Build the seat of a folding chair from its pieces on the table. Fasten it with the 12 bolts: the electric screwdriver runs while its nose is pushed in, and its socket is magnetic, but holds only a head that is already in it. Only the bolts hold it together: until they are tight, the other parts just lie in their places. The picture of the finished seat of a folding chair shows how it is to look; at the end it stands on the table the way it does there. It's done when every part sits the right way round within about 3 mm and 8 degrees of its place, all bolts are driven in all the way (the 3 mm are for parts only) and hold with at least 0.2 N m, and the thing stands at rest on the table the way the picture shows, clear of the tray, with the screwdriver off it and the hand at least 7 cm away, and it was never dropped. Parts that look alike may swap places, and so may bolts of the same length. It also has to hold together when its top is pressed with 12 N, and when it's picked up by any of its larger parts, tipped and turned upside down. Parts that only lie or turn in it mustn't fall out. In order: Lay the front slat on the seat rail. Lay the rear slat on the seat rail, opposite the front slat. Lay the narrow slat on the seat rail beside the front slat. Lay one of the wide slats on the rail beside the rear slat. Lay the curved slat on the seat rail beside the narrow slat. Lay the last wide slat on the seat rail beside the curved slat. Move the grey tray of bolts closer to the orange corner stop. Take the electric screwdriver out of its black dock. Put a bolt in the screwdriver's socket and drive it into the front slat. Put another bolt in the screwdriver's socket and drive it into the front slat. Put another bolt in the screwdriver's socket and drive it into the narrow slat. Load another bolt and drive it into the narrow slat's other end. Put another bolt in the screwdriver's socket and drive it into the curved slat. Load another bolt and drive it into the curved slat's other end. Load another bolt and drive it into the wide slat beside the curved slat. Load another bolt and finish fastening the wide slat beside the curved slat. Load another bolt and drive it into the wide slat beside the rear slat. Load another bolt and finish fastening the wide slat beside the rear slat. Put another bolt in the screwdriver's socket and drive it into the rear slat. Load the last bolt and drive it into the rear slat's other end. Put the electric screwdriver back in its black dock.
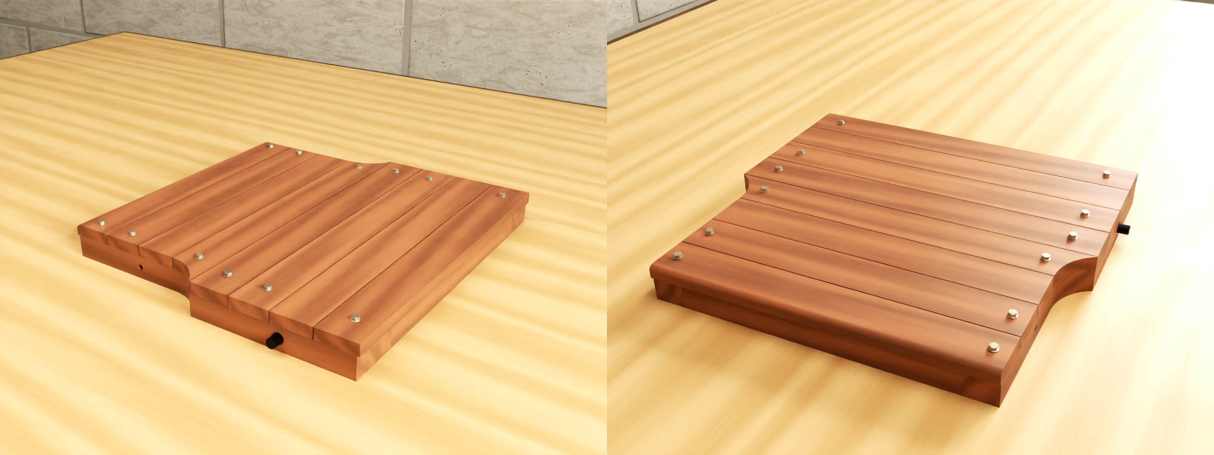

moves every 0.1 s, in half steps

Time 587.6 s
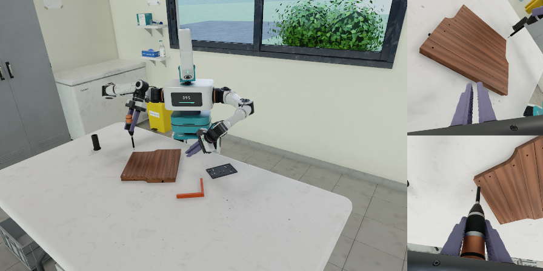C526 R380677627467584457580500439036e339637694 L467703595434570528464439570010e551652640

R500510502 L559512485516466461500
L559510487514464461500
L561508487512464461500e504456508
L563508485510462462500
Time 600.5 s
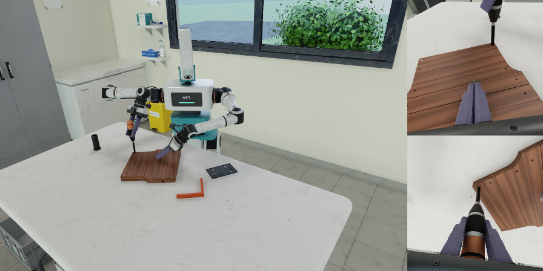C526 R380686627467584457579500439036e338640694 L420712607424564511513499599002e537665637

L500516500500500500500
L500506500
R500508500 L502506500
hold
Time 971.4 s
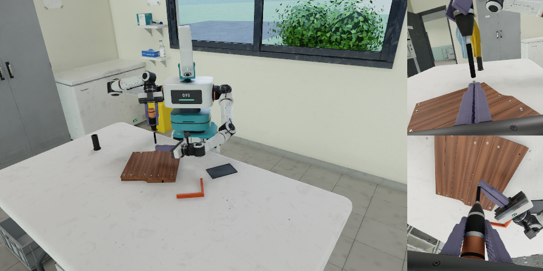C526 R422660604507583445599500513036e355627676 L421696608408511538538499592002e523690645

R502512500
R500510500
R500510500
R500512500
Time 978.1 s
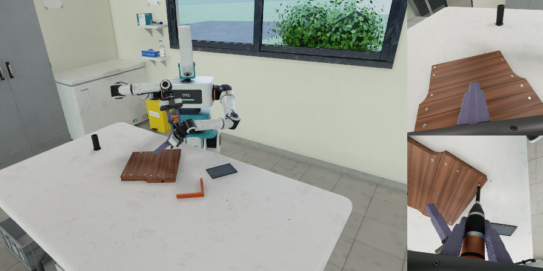C526 R450679628521584450592500538036e362630669 L420701600424564511514499599000e530672638

hold
hold
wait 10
R500500500
R500502500
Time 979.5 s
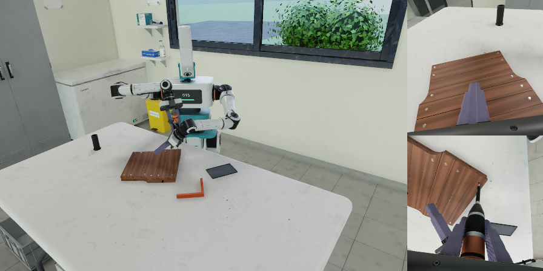C526 R450679628521584450592500538036e362630669 L420701600424564511514499599000e530672638

R500506500
R498510500
R498510500
R498508500
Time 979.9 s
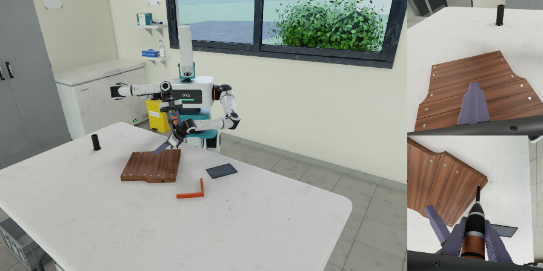C526 R450681628521584450592500538036e362631669 L420701600424564511514499599000e530672638

R500506500
R500506500
hold
hold
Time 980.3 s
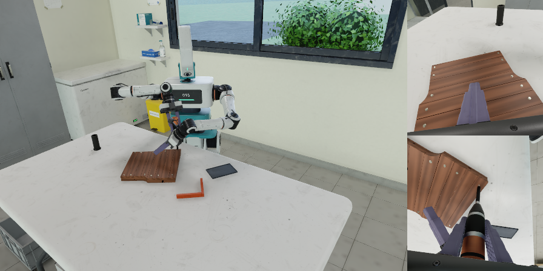C526 R450683628521584450592500538036e362632668 L420701600424564511514499599000e530672638

hold
hold
hold
hold
hold
R500498500
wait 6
R500500500
R500504500
R500506502
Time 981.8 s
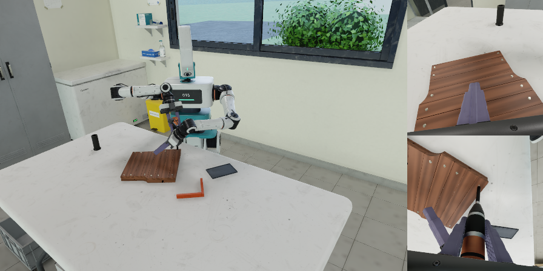C526 R450684628521584450592500538036e362632668 L420701600424564511514499599000e530672638

R500506502
R500506500
R500508500
R500510498
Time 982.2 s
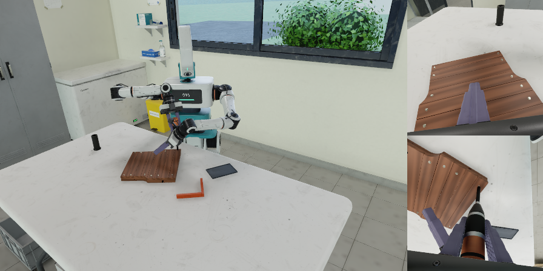C526 R450684628521584449592500538036e362632668 L420701601424564511514499599000e530672638

hold
hold
R502508500
hold
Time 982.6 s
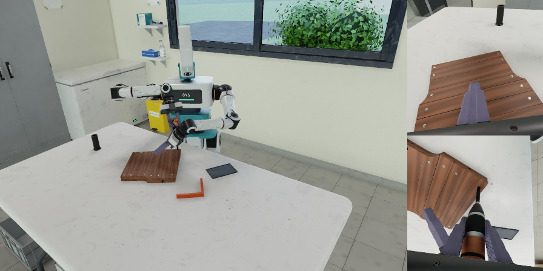C526 R450684628520584450592501538036e362633668 L420701601424564511514499599000e530672638

R500508502
hold
R498508500
hold
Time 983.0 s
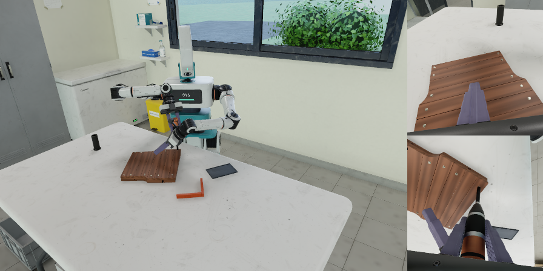C526 R450684628521584449592500538036e362633668 L420701601424564511514499599000e530672638

hold
hold
hold
hold
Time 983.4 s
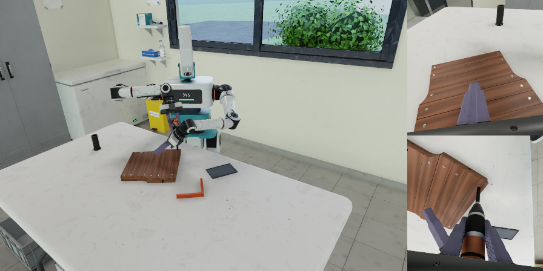C526 R450685628520584449592501538036e361633668 L420701601424564511514499599000e530672638

hold
hold
hold
hold
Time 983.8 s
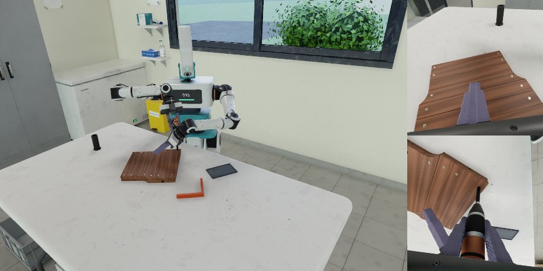C526 R450685628520584449592501538036e362633668 L420701601424564511514499599000e530672638

hold
hold
hold
hold
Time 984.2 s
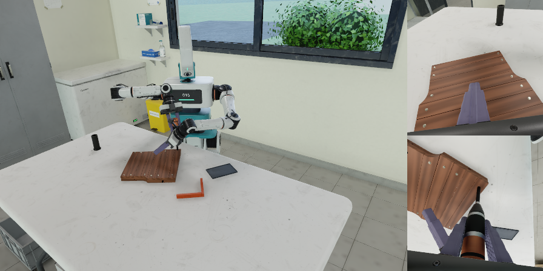C526 R450685628520584449592501538036e362633668 L420701601424564511514499599000e530672638

hold
hold
hold
hold
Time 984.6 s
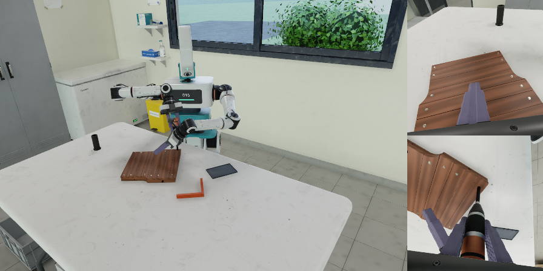C526 R450685628520584450592501538036e362633668 L420701601424564511514499599000e530672638

hold
hold
L500506500
R500508500 L500514500
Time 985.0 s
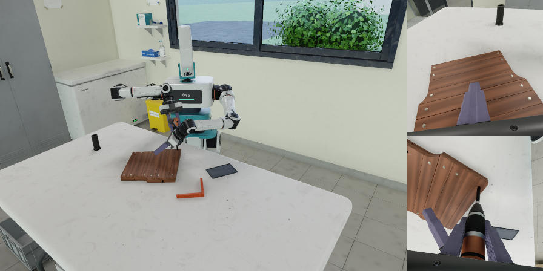C526 R450685628520584449592501538036e362633668 L420701601424564511514499599000e530672638

L500526500
L502536498
R500508500 L502542498
L500542498
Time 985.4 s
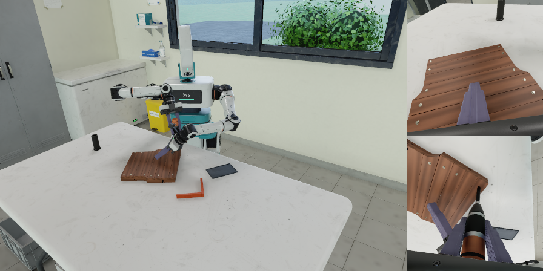C526 R450685628520584450592501538036e361633668 L420709600424564511514499599000e530675639

R500510500 L498534498
L500524500
L500516500
L500510500
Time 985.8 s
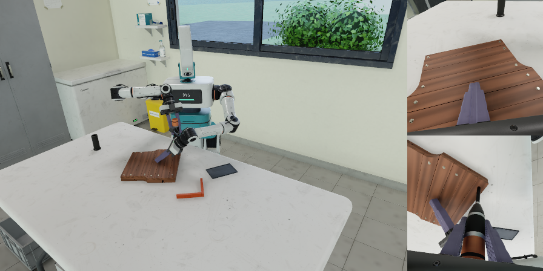C526 R450685628520584449592501538036e361633668 L420713600424564511514499599000e529678640

L500508500
hold
L502508500500500498500
hold
